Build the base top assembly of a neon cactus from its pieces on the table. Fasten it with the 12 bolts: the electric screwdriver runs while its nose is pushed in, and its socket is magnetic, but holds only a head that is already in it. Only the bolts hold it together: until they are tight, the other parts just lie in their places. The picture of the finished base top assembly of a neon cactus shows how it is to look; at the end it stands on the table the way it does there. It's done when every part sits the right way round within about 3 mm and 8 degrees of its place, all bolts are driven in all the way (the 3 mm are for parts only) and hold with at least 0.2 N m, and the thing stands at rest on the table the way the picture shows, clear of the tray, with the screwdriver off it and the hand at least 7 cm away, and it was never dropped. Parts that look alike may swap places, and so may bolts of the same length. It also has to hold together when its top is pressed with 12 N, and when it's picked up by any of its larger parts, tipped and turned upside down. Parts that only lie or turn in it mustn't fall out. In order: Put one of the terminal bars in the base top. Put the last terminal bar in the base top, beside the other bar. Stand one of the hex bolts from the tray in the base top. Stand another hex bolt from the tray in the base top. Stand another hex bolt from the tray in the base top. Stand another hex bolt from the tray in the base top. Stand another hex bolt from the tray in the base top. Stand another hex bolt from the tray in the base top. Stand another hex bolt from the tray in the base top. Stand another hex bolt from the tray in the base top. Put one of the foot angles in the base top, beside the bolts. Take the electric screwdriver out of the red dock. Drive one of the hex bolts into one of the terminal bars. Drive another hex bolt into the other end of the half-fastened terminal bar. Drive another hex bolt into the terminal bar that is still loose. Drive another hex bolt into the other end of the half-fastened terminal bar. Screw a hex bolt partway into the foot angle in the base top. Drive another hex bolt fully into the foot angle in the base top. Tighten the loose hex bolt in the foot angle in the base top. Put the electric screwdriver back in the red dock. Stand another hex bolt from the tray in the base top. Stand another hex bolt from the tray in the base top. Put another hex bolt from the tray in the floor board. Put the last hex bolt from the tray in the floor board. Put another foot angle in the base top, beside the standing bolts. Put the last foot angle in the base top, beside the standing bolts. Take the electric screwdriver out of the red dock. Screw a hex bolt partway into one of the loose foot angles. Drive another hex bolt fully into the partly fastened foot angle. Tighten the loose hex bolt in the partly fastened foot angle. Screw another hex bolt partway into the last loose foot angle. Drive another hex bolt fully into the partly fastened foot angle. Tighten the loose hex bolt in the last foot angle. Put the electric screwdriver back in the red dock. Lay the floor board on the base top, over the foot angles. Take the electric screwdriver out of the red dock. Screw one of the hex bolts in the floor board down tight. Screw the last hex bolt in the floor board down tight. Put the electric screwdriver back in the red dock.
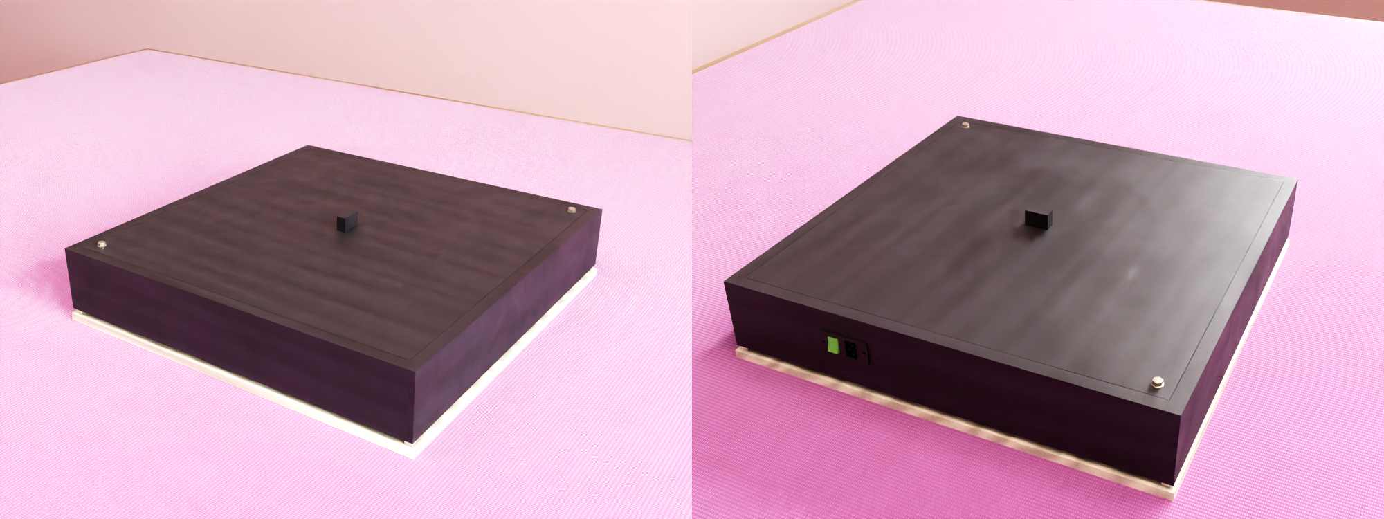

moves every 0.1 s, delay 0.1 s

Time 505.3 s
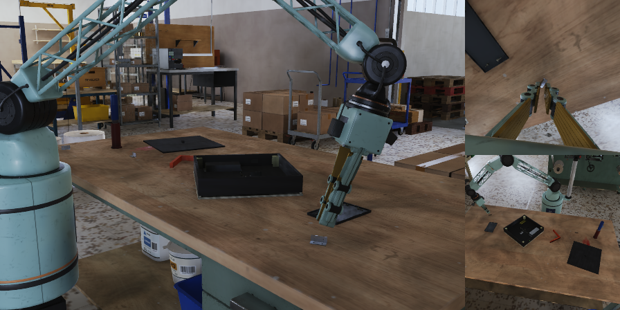C512 R552588490474597500499499400013e479440521

R502500498500515488500
R502501498499515488500
R502502498498514489500
R501503499498512491500
